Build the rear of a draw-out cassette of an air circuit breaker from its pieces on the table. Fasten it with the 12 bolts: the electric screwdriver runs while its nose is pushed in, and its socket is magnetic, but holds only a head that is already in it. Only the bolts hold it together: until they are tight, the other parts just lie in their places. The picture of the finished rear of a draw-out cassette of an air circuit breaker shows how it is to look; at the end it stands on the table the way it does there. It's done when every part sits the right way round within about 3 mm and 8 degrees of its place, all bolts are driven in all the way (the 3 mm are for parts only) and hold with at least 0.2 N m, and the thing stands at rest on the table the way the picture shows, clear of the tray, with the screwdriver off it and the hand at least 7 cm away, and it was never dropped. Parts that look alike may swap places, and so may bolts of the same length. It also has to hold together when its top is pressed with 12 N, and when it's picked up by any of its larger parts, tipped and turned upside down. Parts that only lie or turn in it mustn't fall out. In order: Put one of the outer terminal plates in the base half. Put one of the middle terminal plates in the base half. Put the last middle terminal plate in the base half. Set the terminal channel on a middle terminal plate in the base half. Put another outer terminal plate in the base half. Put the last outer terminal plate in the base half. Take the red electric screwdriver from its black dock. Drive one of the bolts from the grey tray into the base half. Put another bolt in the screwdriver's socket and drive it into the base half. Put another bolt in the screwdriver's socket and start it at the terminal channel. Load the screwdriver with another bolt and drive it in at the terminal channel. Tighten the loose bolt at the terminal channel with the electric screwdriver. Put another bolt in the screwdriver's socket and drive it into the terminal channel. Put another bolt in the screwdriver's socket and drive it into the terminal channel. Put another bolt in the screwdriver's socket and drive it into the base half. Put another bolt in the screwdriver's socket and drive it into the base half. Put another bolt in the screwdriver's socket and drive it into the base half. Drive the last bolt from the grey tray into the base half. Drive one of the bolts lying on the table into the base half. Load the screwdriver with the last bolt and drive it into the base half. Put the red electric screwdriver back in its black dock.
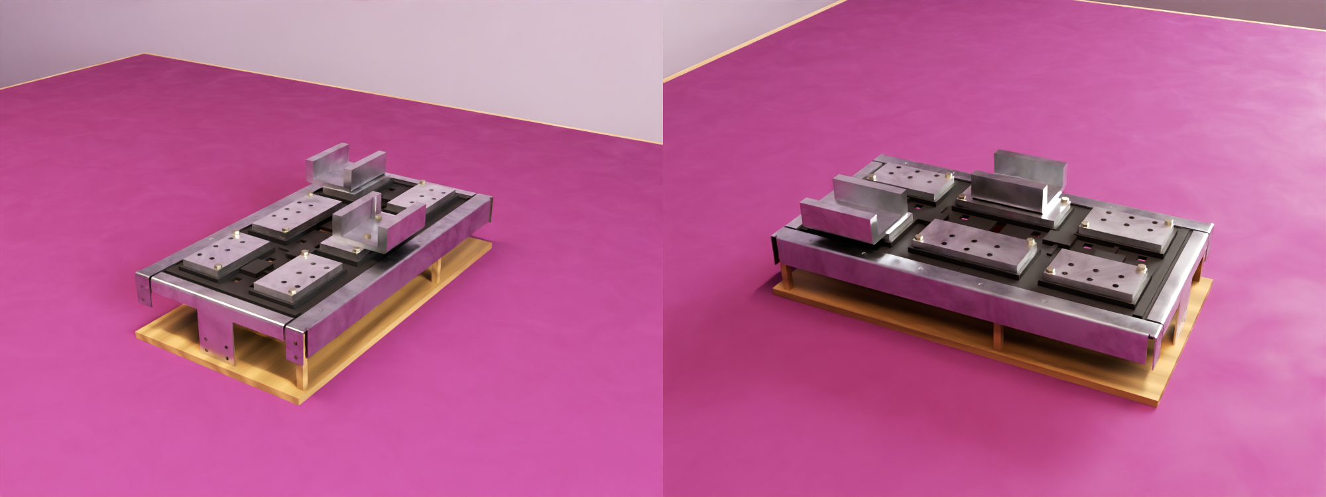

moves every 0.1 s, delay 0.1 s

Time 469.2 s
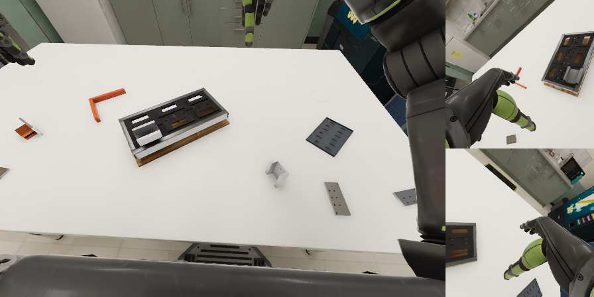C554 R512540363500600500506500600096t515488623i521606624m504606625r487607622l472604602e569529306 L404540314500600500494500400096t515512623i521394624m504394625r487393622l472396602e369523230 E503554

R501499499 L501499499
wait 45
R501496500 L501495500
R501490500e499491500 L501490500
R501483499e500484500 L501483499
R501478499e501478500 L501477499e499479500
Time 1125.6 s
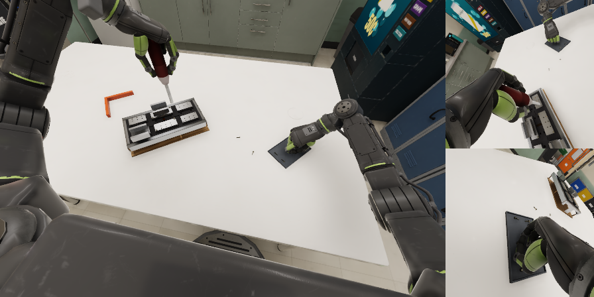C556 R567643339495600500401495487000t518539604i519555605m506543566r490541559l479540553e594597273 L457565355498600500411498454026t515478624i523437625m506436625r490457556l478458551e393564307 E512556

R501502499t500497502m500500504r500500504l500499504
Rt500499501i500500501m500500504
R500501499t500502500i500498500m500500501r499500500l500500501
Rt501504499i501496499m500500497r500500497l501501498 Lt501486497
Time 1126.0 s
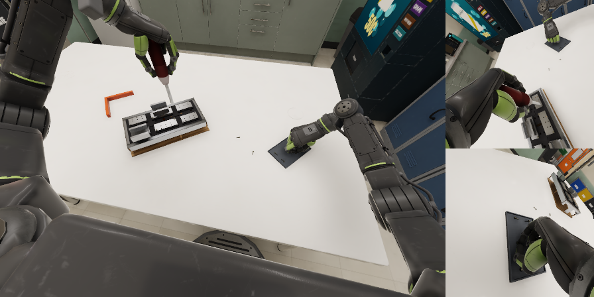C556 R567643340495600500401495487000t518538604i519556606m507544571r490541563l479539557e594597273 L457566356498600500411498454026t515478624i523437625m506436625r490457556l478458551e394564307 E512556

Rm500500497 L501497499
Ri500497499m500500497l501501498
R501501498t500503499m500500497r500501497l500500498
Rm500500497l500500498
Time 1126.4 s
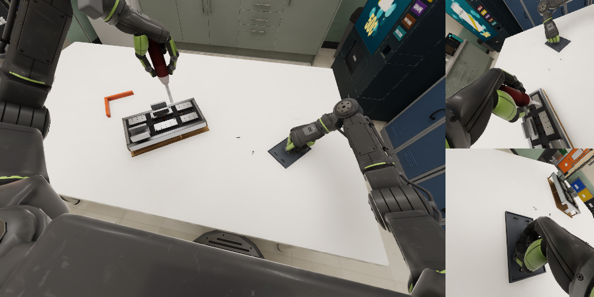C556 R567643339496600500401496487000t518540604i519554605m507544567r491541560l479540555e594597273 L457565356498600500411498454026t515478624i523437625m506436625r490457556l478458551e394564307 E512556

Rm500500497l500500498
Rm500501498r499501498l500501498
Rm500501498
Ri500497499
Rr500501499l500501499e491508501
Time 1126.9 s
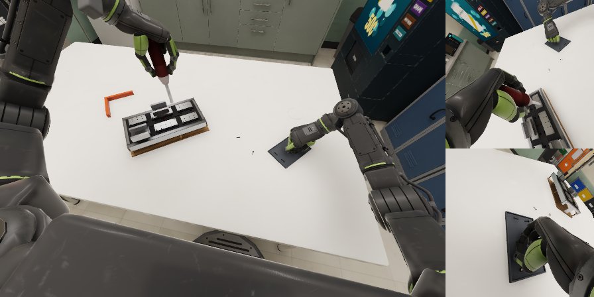C556 R567643339495600500401495488000t518540604i519554605m507545563r490542557l479541552e594597273 L457565356498600500411498454026t515478624i523437625m506436625r490457556l478458551e394564307 E512556

R501500498i500497500
R501497498 Lt500486497
R501493498t500503499
R500489499t500502500
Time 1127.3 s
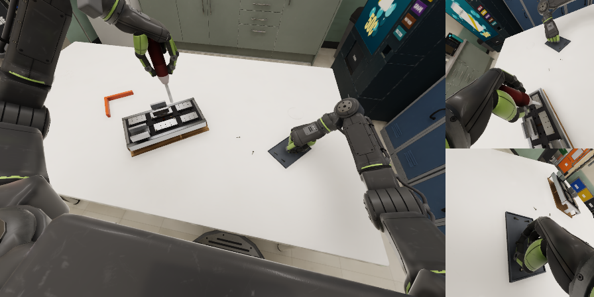C556 R567642339496600500401496488000t518540604i519554606m507545563r490543556l478542551e592599273 L457565356498600500411498454026t515478624i523437625m506436625r490457556l478458551e394563307 E512556

R500489499m500500501r500500501l500499501
R501491499t500503499i500497498
R501494499i501496498
Rl501500500
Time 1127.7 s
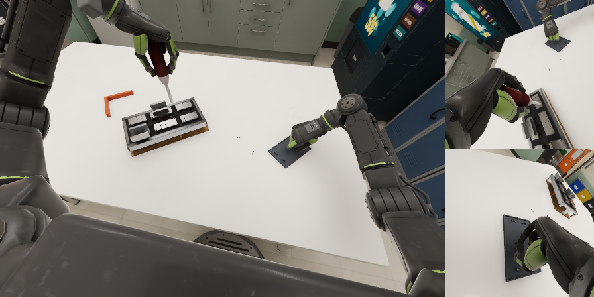C556 R567638339496600500401496488000t518541605i519554607m507545564r490543557l478541552e592598273 L457565355498600500411498454026t515478624i523437625m506436625r490457556l478458551e394563307 E512556

Rm500501499r500500499
Rl500501499
Rt500504499
hold
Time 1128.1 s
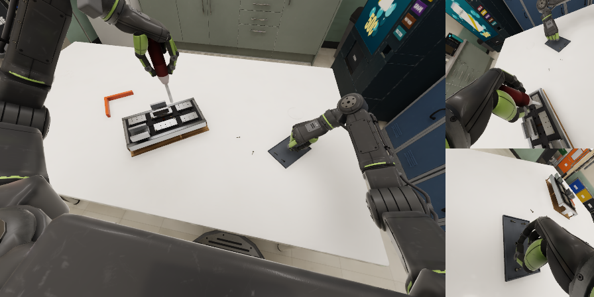C556 R567638339496600500401496488000t518540605i519553607m507545563r490543556l478542551e592598273 L457565355498600500411498454026t515478624i523437625m506436625r490457556l478458551e393563307 E512556

hold
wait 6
Rt501503498
Lt501486497
hold
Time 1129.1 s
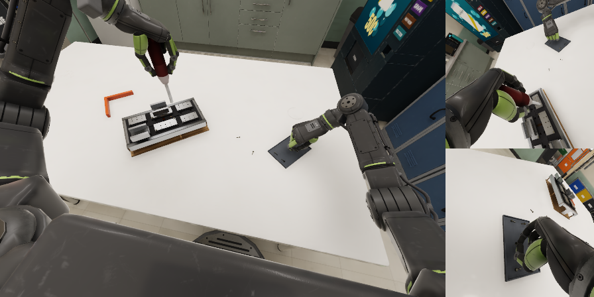C556 R567638339496600500401496488000t518541606i519554607m507546563r490543556l478542551e592598273 L457565355498600500411498454026t515478624i523437625m506436625r490457556l478458551e393563307 E512556

hold
hold
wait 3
R499497499500501501500 L503497498
R498495499499502503500 L504495497
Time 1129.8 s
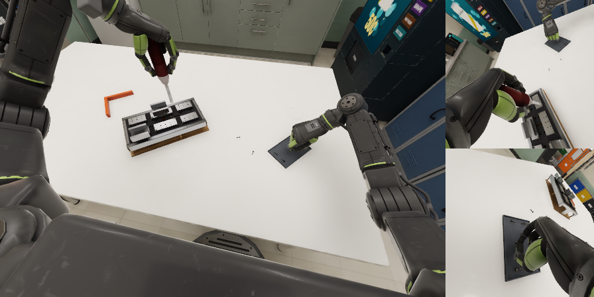C556 R567638339496600500401496488000t518541605i519553607m507545563r490543556l478542551e592598273 L457565355498600500411498454026t515478624i523437625m506436625r490457556l478458551e393563307 E512556

R495491499497504505500 L508492496500500499500
R493488499496507508500 L513489495500500498500
R492487500494509510500 L519488494500500498500
R491488500493510512500 L522488493500500497500
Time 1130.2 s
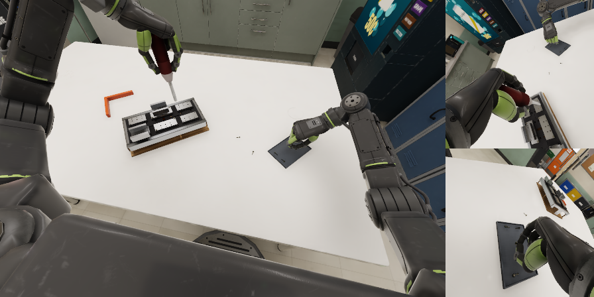C556 R565634339486599496401486496000t518541605i519553607m507546563r490543556l478542551e592598273 L461562354500600500411500454026t515478624i523437625m506436625r490457556l478458551e395563309 E512556

R491488499492510512500t500503499 L523489493500500497500
R490489499491510512500 L524491493500500497500
R490490500491510512500 L525493493500500496500e511498507
R490490500491510512500 L525494493500500496500
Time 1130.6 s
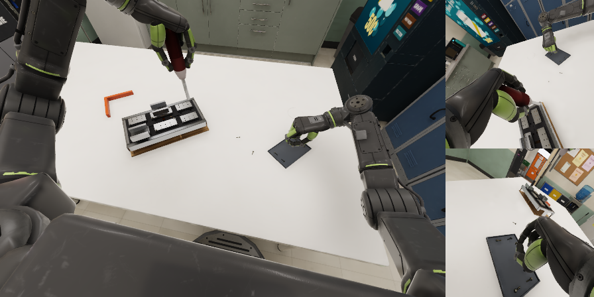C556 R559629339467594487406469514000t518541605i519553607m507546563r490543556l478542551e590600273 L472559352504600500411504454026t515478624i523437625m506436625r490457556l478458551e400562312 E512556

R489490500490510511500 L525495493500500497500
R488491500489509511500 L525495492500500497500
R487490500489509511500 L525495493500500497500
R487490500489509511500 L524496494500500497500
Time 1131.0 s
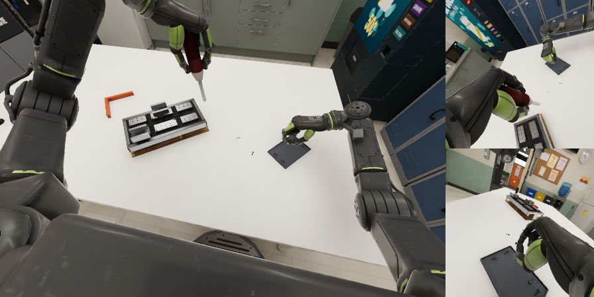C556 R554626340449584479416457532000t518541606i519553607m507546563r490543556l478542551e588602272 L482558349509600500412508454026t515478624i523437625m506436625r490457556l478458551e405563315 E512556

R486491499489508510500 L525497493500500497500
R486491500488508510500 L525497493500500497500
R486491499488508510500 L525497493500500497500
R487491499488508510500 L525497493500500497500
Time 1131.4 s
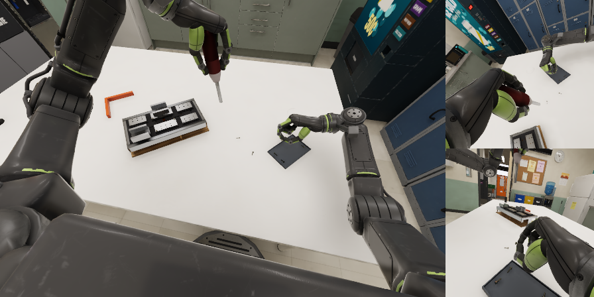C556 R547622340434570473428452550000t518541606i519553607m507546563r490543556l478542551e584606271 L493558347513599499412511454026t515478624i523437625m506436625r490457556l478458551e412563318 E512556

R486492499487507510500 L525497492501500497500
R485492500486506510500 L525497491500500497500
R485492499486506510500e493511496 L526497492500500496500
R485492499486506509500 L525497492500500496500e514500505
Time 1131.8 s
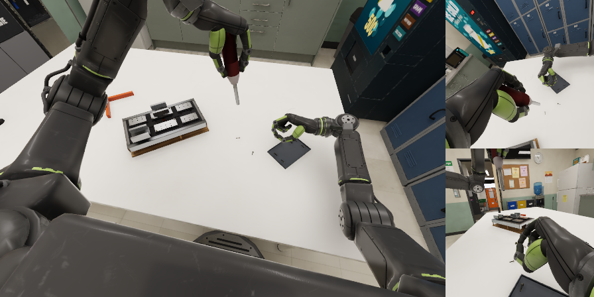C556 R540618340422553468441454566000t518541606i519553607m507546563r490543556l478542551e581610269 L505557344518598499413515454026t515478624i523437625m506436625r490457556l478458551e418563321 E512556

R485493499486505509500 L522498493500500497500
R486492500486504510500i501495497 L519497493500500497500
R486493499485504509500 L513498495500500498500
R486493499485503509500e495506494 L508498497500500498500
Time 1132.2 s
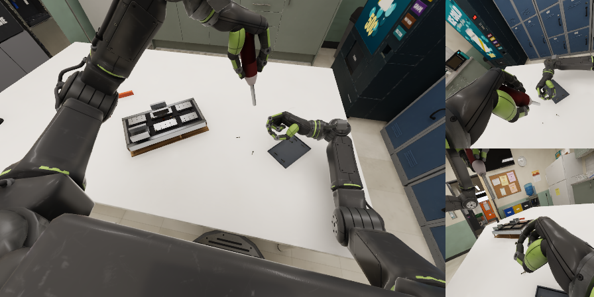C556 R534613340413534464452462580000t518541606i520553607m507546563r490543556l478542551e577613266 L514556341522597499413519454026t515478624i523437625m506436625r490457556l478458551e424563323 E512556

R487493499485503509500e500504495 L504498498
R488494499485502509500
R487494499485502509500
R486494499484501509500e496505496
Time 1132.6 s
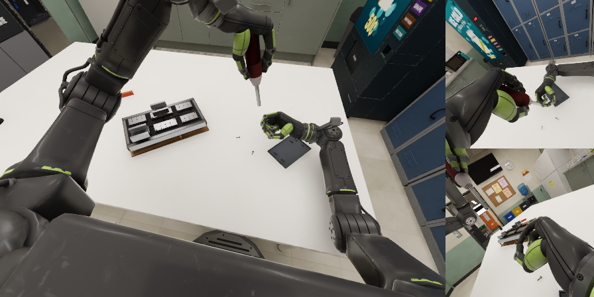C556 R528610340409513462460476588000t518541606i520553607m507546563r490543556l478542551e576616263 L516556341524597499414520454026t515478624i523437625m506436625r490457556l478458551e426563323 E512556

R488494499484500509500e502502496
R489494499485500509500
R489494499486500508500 L500497499
R489494498488499507500e499502497
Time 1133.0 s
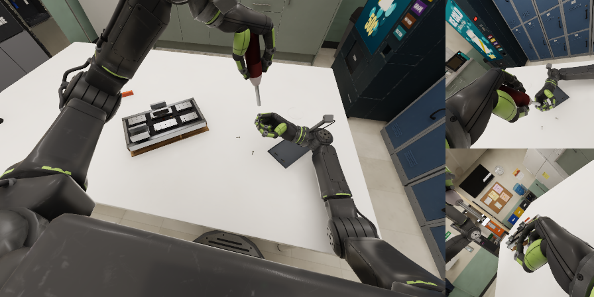C556 R523607340408492462462492592000t518541606i520553607m507546563r490543556l478542551e574617261 L516556341524597499414520454026t515478624i523437625m506436625r490457556l478458551e426563323 E512556

R492495499491499505500
R496497500495500503500e505499500
R498497499
R499498499499500500500
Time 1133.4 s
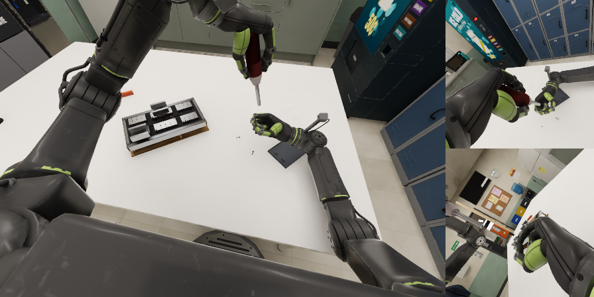C556 R520605340409481462462500592000t518541606i520553607m507546563r490543556l478542551e575618260 L516556341524597499414520454026t515478624i523437625m506436625r490457556l478458551e426563323 E512556

hold
R500499499
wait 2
Rt501503499
hold
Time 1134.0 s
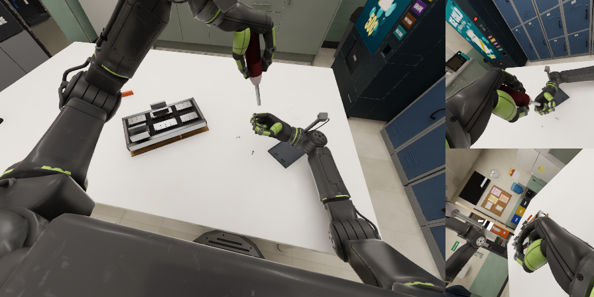C556 R520605340409481462462500592000t518541606i520553607m507546563r490543556l478542551e575618260 L516556341524597499414520454026t515478624i523437625m506436625r490457556l478458551e426563323 E512556

hold
hold
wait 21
L500499498501500501500
L501501499501501502500
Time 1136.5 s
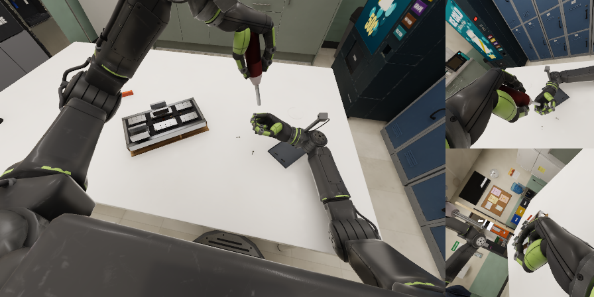C556 R520605340409481462462500592000t518541606i520553607m507546563r490543556l478542551e575618260 L516556341524597499414520454026t515478624i523437625m506436625r490457556l478458551e426563323 E512556

L503504499501503503500
L506509499501506505500
L510514499502508508500
L513520500502511511500
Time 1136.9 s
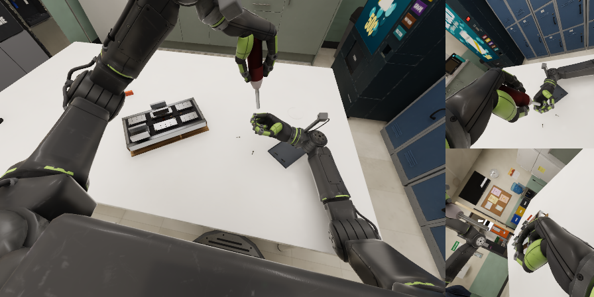C556 R520605340409481462462500592000t518541606i520553607m507546563r490543556l478542551e575618260 L517558341519598499411517458026t515478624i523437625m506436625r490457556l478458551e428563324 E512556

L514523500503512512500
L512522500502511511500
L509518499501508508500
L505512499501505505500
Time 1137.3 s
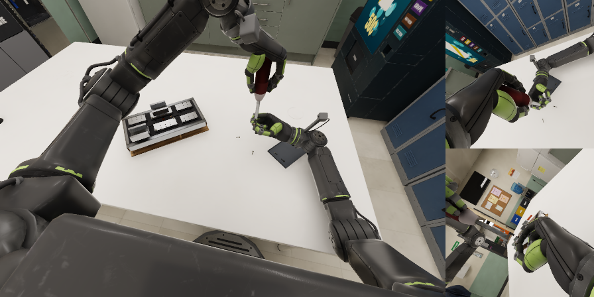C556 R520605340409481462462500592000t518541606i520553607m507546563r490543556l478542551e575618260 L522568341502600501404502474026t515478624i523437625m506436625r490457556l478458551e435562325 E512556

L502506499
L500502499500501501500
hold
hold
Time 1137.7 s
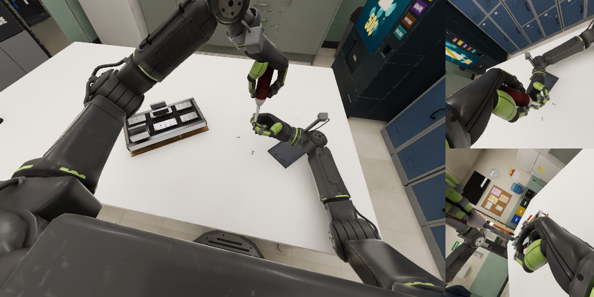C556 R520605340409481462462500592000t518541606i520553607m507546563r490543556l478542551e575618260 L523573341497600501402497479026t515478624i523437625m506436625r490457556l478458551e438563325 E512556

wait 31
R500498500
R501497501500500499500
R501497502500500498500 Li499509497
R500497501
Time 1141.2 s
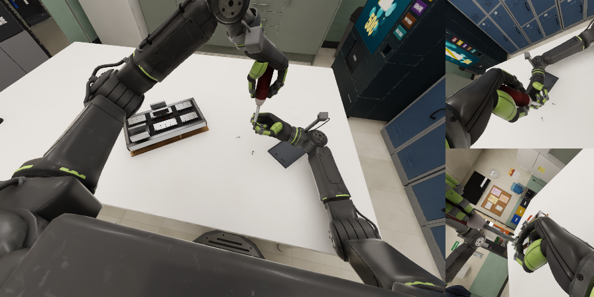C556 R520604340409481462462501592000t518541606i520553607m507546563r490543556l478542551e575617260 L523573342497600501402497479026t515478624i523437625m506436625r490457556l478458551e438563325 E512556

R500497500
R501497499
R500497500
hold
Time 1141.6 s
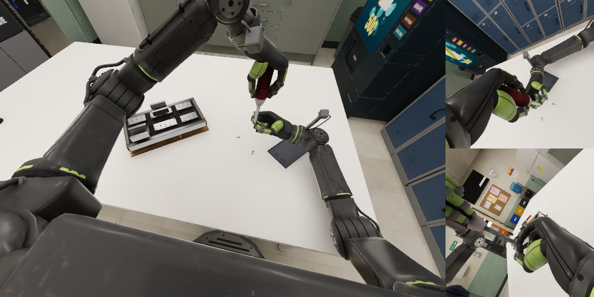C556 R521604341409483463462501592000t518541606i520553607m507546563r490543556l478542551e576617261 L523573341497600501402497479026t515478624i524438625m506436625r490457556l478458551e438563325 E512556

R498498499
R499498498
hold
R501497498
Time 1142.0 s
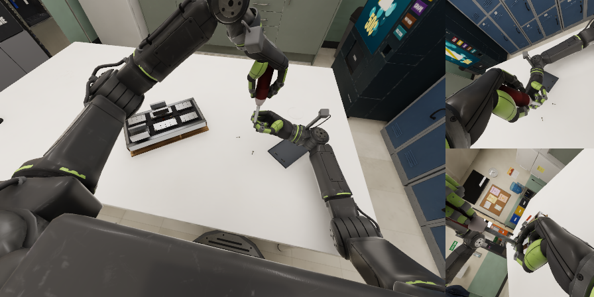C556 R520603341409483462462501592000t518541606i520553607m507546563r490543556l478542551e576617261 L523573341497600501402497479026t515478624i524438625m506436625r490457556l478458551e438563325 E512556

hold
hold
R499498500
hold
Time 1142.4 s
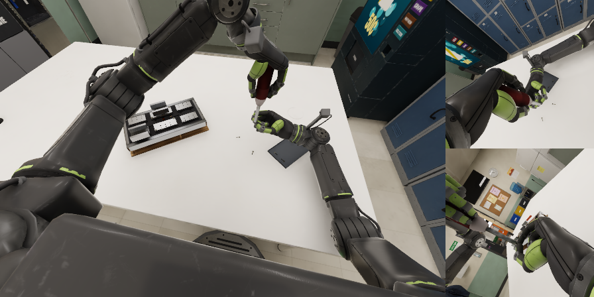C556 R521603341409483463462501592000t518541606i520553607m507546563r490543556l478542551e576617261 L523573341497600501402498479026t515478624i524438625m506436625r490457556l478458551e438563325 E512556

R498498500t501503499
R498498498
R499497497
hold
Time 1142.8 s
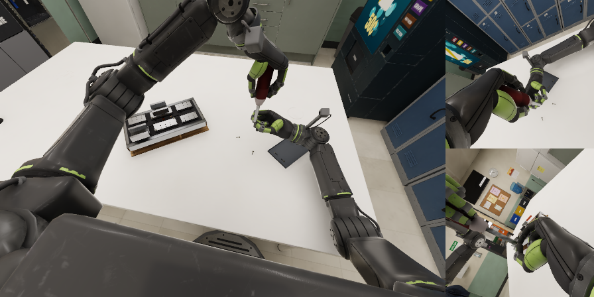C556 R520603341409483463462501592000t518540606i520553607m507546563r490543556l478542551e576617261 L523573342497600501402497479026t515479624i524438625m506437625r490457556l478458551e438563325 E512556

R501498499
hold
R500500500
R499501499
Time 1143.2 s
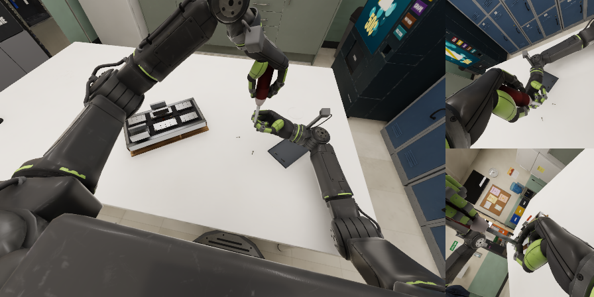C556 R521602341409483463462501592000t518540606i520553607m507546563r490543556l478542551e576617261 L523573341497600501402497479026t515479624i524438625m506437625r490457556l478458551e438563325 E512556

R499502499
R499502499
R500502499
hold
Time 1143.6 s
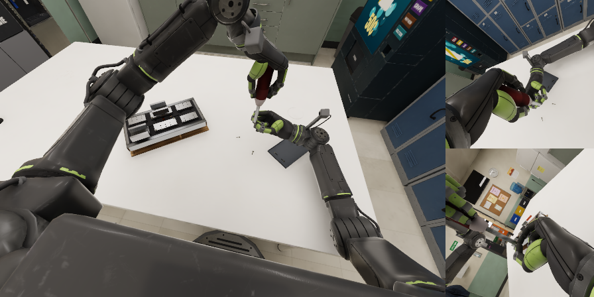C556 R520603341409482462462501592000t519540606i520553607m507546563r490543556l478542551e576617261 L523573341497600501402497479026t515479624i524438625m506437625r490457556l478458551e438563325 E512556

hold
hold
hold
hold
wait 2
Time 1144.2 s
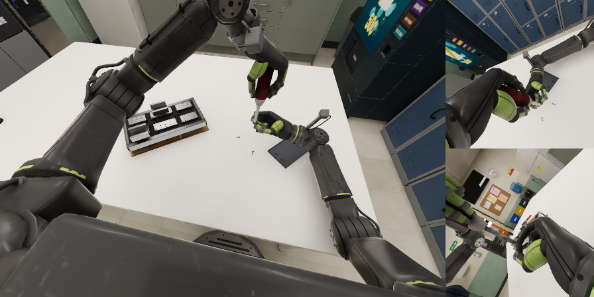C556 R521604341409483462462501592000t519540606i520553607m507546563r490543556l478542551e576617261 L523573341497600501402498479026t515479624i524438625m506437625r490457556l478458551e438563325 E512556

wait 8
Rt499503498
Ri500495496
hold
hold
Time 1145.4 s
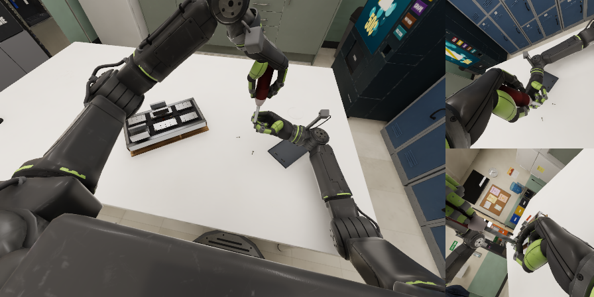C556 R521604341409483462462501592000t519540606i519553607m507545563r490543556l478542551e576617261 L523573341497600501402498479026t515479624i524438625m506437625r490457556l478458551e438563325 E512556

Ri501496497
hold
hold
Rt500503499
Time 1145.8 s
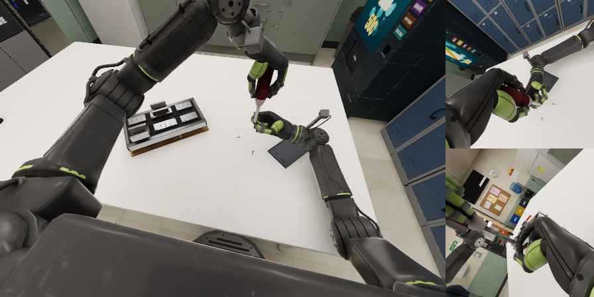C556 R521604341409483462462501592000t519540606i519553607m507545563r490543556l478542551e576617261 L523573341497600501402498479026t515479624i524438625m506437625r490457556l478458551e438563325 E512556

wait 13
Rt499503499
Lt502485497
hold
hold
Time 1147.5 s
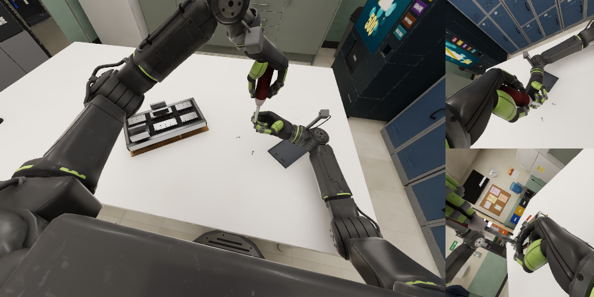C556 R521604341409483462462501592000t518540606i519553607m507545563r490543556l478542551e576617261 L523573341497600501402498479026t515479624i524438625m506437625r490457556l478458551e438563325 E512556

hold
Lt501485497
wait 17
Rt500502499i501498498
Rt501500500i500499500
Rt500498500i500502500
Rt500495500i499504500
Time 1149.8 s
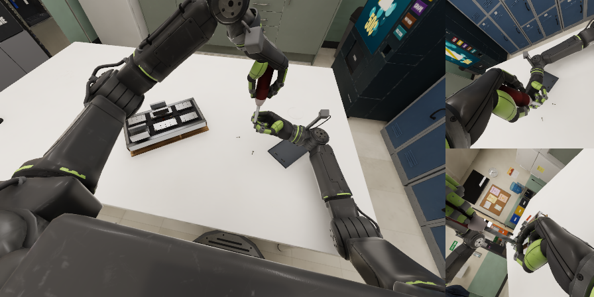C556 R521604341409483462462501592000t518540606i519553607m507545563r490543556l478542551e576617261 L523573342497600501402498479026t515479624i524438625m506437625r490457556l478458551e438563325 E512556

Rt499495500i499505500
Ri499505500m500499505r500498503l500500502
Rt500498500m500499506r500498506l501498505
Rm500500506r500499505l501497506
